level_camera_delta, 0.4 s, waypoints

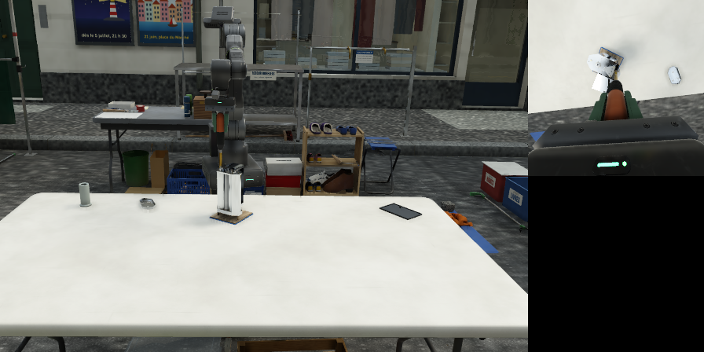R -159 401 1814, 0 100 1, -100 0 2, 30. Base. Camera 1518, 1 31 95, 100 -2 0

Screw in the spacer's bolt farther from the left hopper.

R501485498500500499471 B500500500
